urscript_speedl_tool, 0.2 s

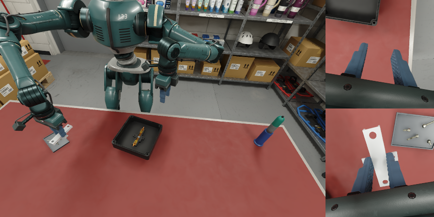R -418 555 380, 0 100 0, -94 0 35, 22. L 31 420 490, 0 100 0, 41 0 91, 40. Base. Camera 677, 4 71 70, 100 -5 0

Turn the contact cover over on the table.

speedl(in_tool([0.000, 0.000, 0.000, 0.00, 0.00, 0.00]), a=5) # right
rq_move(255) # right
speedl(in_tool([0.000, 0.000, 0.000, 0.00, 0.00, 0.00]), a=5) # left
rq_move(163) # left
set_base([0.000, 0.134, 0.00])
